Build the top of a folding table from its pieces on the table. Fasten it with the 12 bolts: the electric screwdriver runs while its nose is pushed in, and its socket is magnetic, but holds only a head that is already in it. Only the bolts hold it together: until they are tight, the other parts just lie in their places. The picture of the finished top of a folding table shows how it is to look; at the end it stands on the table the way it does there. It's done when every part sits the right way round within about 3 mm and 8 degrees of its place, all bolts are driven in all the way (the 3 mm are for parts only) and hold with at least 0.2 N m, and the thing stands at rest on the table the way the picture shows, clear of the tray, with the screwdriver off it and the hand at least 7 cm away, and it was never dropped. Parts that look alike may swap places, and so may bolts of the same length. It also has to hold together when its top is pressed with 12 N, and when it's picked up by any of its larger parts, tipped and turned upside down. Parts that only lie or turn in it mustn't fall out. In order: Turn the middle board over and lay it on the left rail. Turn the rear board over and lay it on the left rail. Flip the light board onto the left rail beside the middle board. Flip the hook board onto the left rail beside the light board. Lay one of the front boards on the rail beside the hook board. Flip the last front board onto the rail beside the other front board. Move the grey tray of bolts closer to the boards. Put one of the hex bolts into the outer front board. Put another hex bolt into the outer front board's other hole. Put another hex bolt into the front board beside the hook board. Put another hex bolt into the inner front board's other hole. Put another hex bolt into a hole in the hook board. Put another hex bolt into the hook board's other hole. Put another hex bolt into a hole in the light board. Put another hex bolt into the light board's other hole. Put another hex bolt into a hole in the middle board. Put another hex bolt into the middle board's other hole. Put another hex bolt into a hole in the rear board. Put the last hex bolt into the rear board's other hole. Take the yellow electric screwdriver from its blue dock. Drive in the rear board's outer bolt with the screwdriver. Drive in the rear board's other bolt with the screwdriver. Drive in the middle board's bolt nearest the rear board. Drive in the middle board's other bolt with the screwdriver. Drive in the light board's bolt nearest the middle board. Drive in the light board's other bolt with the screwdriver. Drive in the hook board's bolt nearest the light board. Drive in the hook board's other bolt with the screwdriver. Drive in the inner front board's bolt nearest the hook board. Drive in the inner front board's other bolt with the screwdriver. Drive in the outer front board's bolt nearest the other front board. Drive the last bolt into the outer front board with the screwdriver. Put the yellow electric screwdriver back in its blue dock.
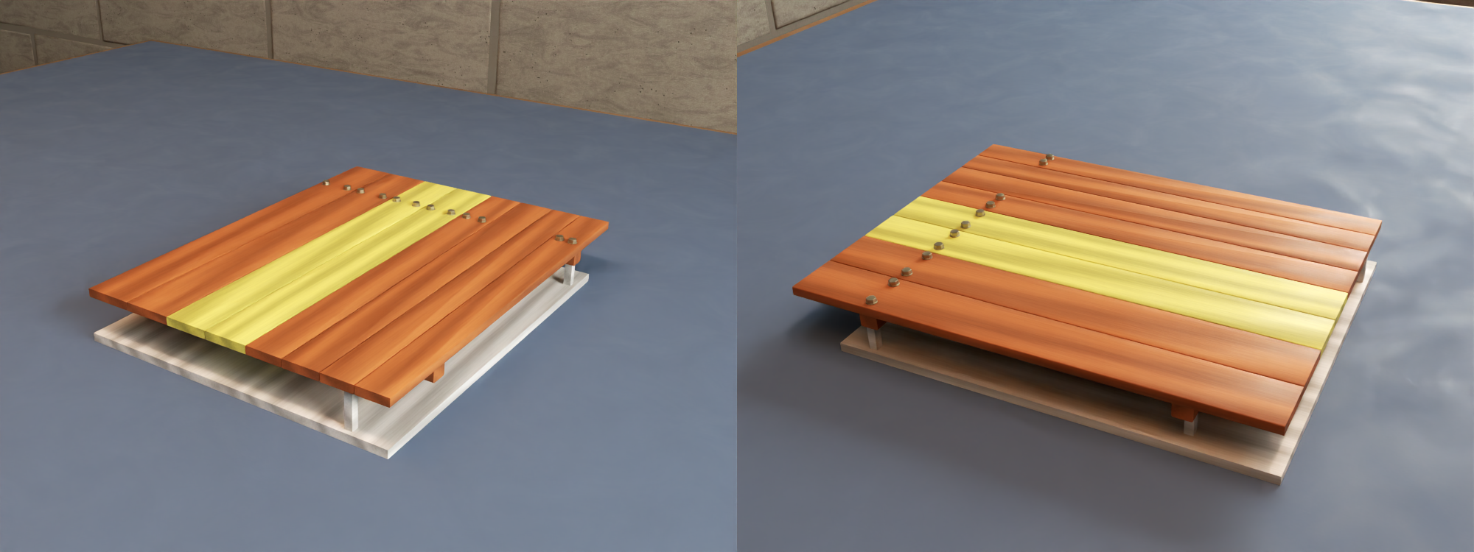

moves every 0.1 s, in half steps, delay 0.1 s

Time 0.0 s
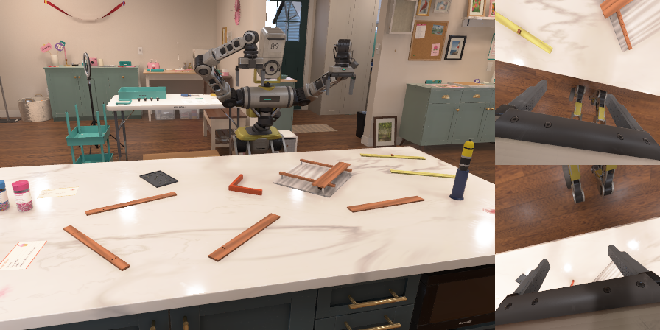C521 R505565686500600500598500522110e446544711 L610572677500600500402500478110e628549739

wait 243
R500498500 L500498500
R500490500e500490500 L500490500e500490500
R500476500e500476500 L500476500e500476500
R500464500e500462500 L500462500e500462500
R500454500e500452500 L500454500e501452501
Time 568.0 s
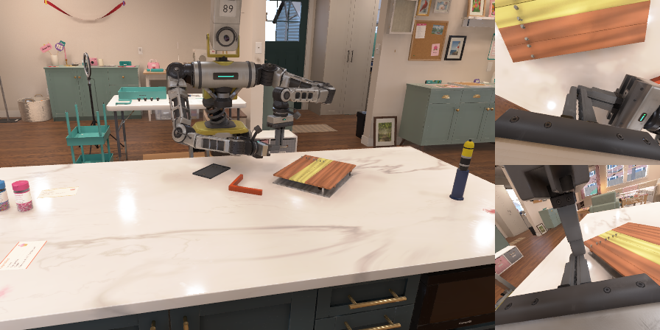C521 R536623626581516557557500418002e432613635 L537620624500600499418499443006e592570671

hold
hold
L501500499
R490498495 L503494500
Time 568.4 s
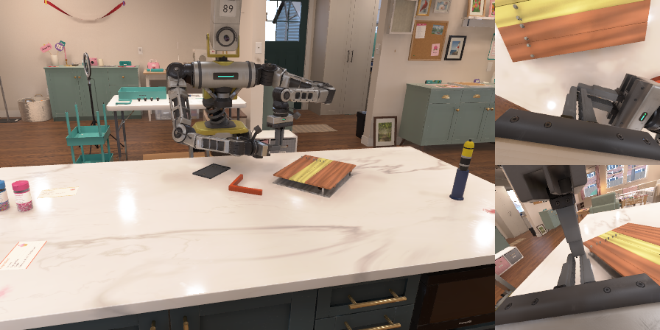C521 R536623626581515557557501418010e432613635 L537620625500600499418499443006e592570671

R479498489499500501500 L507488499
R457504476495500510500 L521488497500496500500
R436510471490500519500 L541490495500492500500
R418516469483502532500e431486474 L567502494500486500500
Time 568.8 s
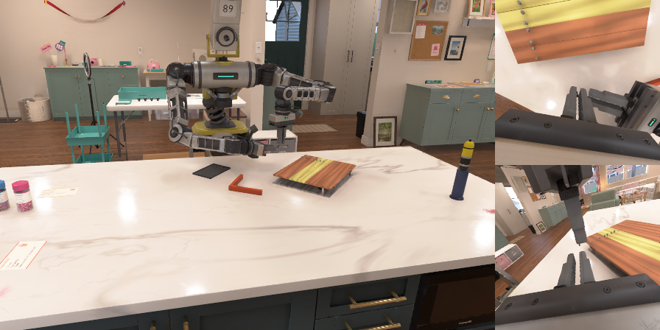C521 R530623622580520556557501418010e428613633 L540618624500600499419499441006e593569672

R408520470475502541500 L587514492500482500500
R401524468473502545500 L595524490500482500500
R396524467473502548500 L600526488500482500500
R391522469473504548500 L598524487500480500500
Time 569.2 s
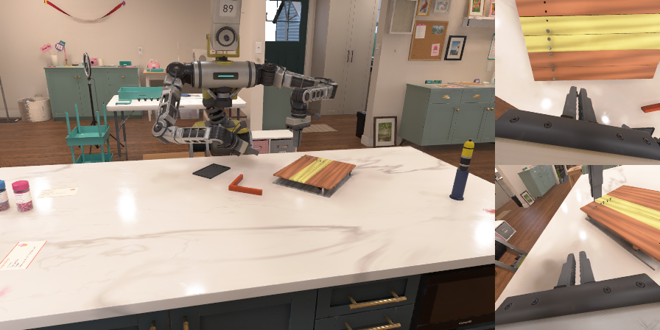C521 R509627616570553548555504416010e411608627 L559621622499600500427499431006e597566682

R390520467473504548500 L598522487500480500500
R390520464472504549500 L596520487500482497500
R390518461472504549500e451462485 L594522491500482497500
R390516461472506547500 L583524493499484499500e504494510
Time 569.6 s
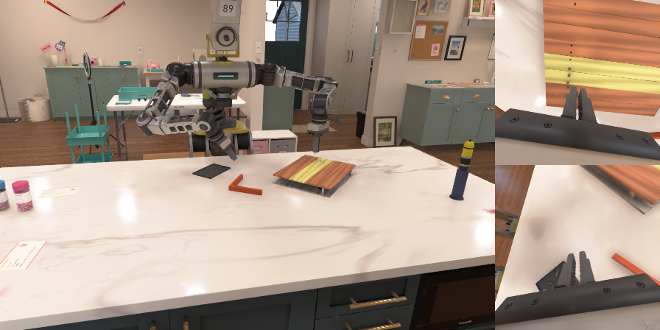C521 R486632609546583532550505413010e397598622 L580626619500600500438500422006e599565688

R389514463472506547500 L568524495500486500500
R392516463471506545500 L544520495
R400518463472504544500 L520518495500496500500
R424526472478504536500 L506510497
